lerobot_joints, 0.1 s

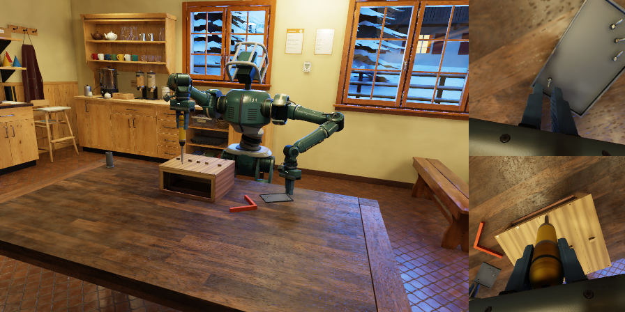R joints 117 21 -111 62 -63 93 50, 567 -152 1117, 0 0 -100, -21 -98 0, 31. L joints 79 72 -111 116 -116 63 14, 370 343 801, 10 6 -99, -61 -78 -11, 12. Torso joints 398. Base. Camera 1799 502 1369, -92 -29 -27, -32 95 5
{"right_j1.pos": 116.7, "right_j2.pos": 20.6, "right_j3.pos": -110.5, "right_j4.pos": 62.1, "right_j5.pos": -63.4, "right_j6.pos": 92.9, "right_j7.pos": 50.0, "right_grip.pos": 28, "left_j1.pos": 79.0, "left_j2.pos": 72.3, "left_j3.pos": -110.8, "left_j4.pos": 116.3, "left_j5.pos": -116.2, "left_j6.pos": 63.0, "left_j7.pos": 14.2, "left_grip.pos": 11, "t1.pos": 398.3, "forward.pos": 0.0, "left.pos": 0.0, "turn_left.pos": 0.0}

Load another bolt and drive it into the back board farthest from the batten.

{"right_j1.pos": 116.8, "right_j2.pos": 20.6, "right_j3.pos": -110.5, "right_j4.pos": 62.1, "right_j5.pos": -63.4, "right_j6.pos": 93.0, "right_j7.pos": 50.0, "right_grip.pos": 0, "left_j1.pos": 79.0, "left_j2.pos": 72.3, "left_j3.pos": -110.8, "left_j4.pos": 116.3, "left_j5.pos": -116.2, "left_j6.pos": 63.0, "left_j7.pos": 14.1, "left_grip.pos": 11, "t1.pos": 398.4, "forward.pos": -0.1, "left.pos": -0.2, "turn_left.pos": 0.0}
